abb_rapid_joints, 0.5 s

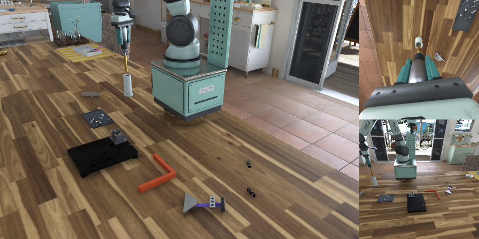R joints 46 13 -29 129 10 40 -10, 104 -362 280, 0 -1 -100, 95 30 0, 34. Camera 705 935 613, -51 -71 -47, -81 58 1
MoveAbsJ [46.2,13.2,-29.2,129.0,10.1,39.6,-10.0], vmax, fine, tool0;
g_MoveTo 34.1;

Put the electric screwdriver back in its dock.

MoveAbsJ [50.3,20.0,-25.7,131.5,16.7,30.9,-16.4], vmax, fine, tool0;
g_MoveTo 0.0;
